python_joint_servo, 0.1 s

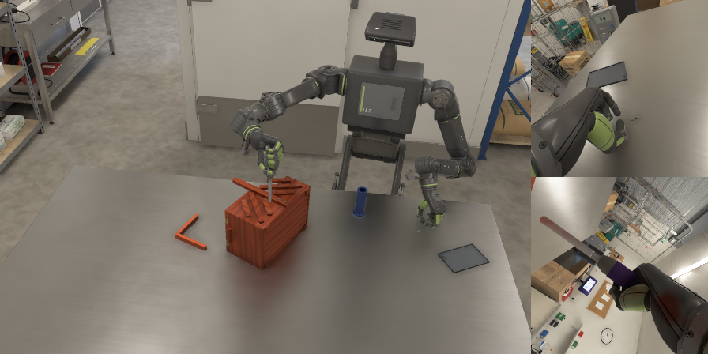R joints 87 34 -51 40 -58 55 31, 764 -271 1167, 98 17 -11, -18 98 -9, 0, tips 35 63 103, 20 37 69, 6 36 68, -9 32 63, -22 38 54. L joints 4 28 -22 129 -5 -97 83, 416 236 781, 22 -19 -96, -65 -76 0, 1, tips 18 -35 106, 18 -59 107, 7 -44 74, -10 -40 66, -21 -39 60. Torso joints 368. Base. Camera 1984 52 2090, -77 -21 -60, -27 96 1
right.servo_j([1.511, 0.587, -0.885, 0.692, -1.018, 0.960, 0.550])
right.gripper.move(0.000)
right.move_thumb(0.035, 0.063, 0.103)
right.move_index(0.020, 0.037, 0.069)
right.move_middle(0.006, 0.036, 0.068)
right.move_ring(-0.009, 0.032, 0.063)
right.move_little(-0.022, 0.038, 0.054)
left.servo_j([0.063, 0.494, -0.386, 2.248, -0.094, -1.697, 1.446])
left.gripper.move(0.001)
left.move_thumb(0.018, -0.035, 0.106)
left.move_index(0.018, -0.059, 0.107)
left.move_middle(0.007, -0.044, 0.074)
left.move_ring(-0.010, -0.040, 0.066)
left.move_little(-0.021, -0.039, 0.060)
torso.move(0.368)
base.move(0.000, 0.000, 0.000)

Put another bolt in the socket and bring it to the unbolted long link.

right.servo_j([1.514, 0.587, -0.888, 0.690, -1.020, 0.963, 0.555])
right.move_thumb(0.034, 0.066, 0.102)
right.move_index(0.021, 0.045, 0.058)
right.move_middle(0.006, 0.044, 0.058)
right.move_ring(-0.010, 0.043, 0.052)
left.servo_j([0.061, 0.494, -0.387, 2.247, -0.096, -1.694, 1.447])
left.move_index(0.018, -0.058, 0.107)
left.move_ring(-0.010, -0.040, 0.065)
left.move_little(-0.021, -0.040, 0.059)
